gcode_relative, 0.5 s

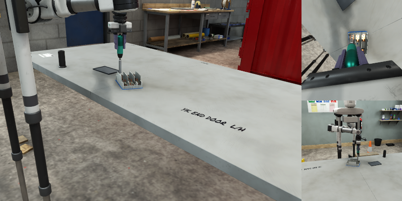R 643 -6 947, -1 -1 -100, 97 -25 -1, 31. Base. Camera -193 -1081 1210, 65 65 -38, 72 -69 4

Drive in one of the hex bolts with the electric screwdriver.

G91 G1 X-1.1 Y-2.9 Z11.7 A0.0 B0.0 C0.0 S0.5
